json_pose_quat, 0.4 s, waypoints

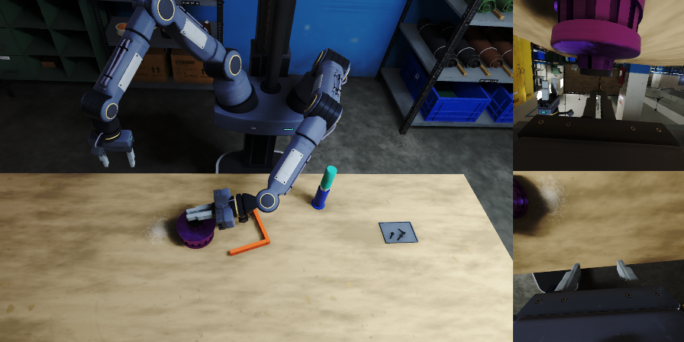R 435 -518 152, 0 0 -100, 0 -100 0, 68. L 611 -287 130, 10 -98 -17, 100 10 0, 8. Base. Camera 1146 -197 987, -63 10 -77, 5 100 8
{"right": {"position": [0.435, -0.518, 0.152], "rotation": [0.002, 1.000, 0.000, 0.001], "gripper": 0.068}, "left": {"position": [0.611, -0.287, 0.130], "rotation": [0.476, 0.514, 0.569, -0.432], "gripper": 0.008}, "base": [0.000, 0.000, 0.000]}

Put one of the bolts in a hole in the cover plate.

{"right": {"rotation": [0.001, 1.000, 0.000, 0.002]}, "left": {"position": [0.612, -0.287, 0.128], "rotation": [0.476, 0.514, 0.569, -0.431], "gripper": 0.000}}
